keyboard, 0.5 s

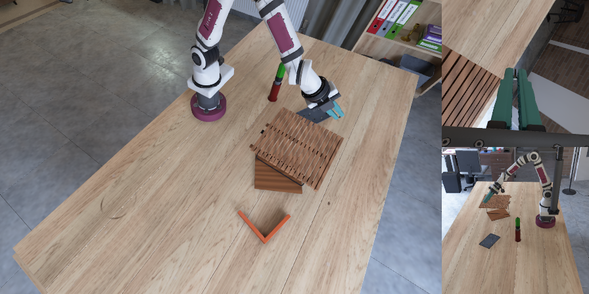R 381 490 404, 74 67 0, 67 -74 8, 6. Camera 725, 0 87 50, 100 0 0

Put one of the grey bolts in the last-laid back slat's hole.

> a68 f11 s103 k31 q19 j9 x6
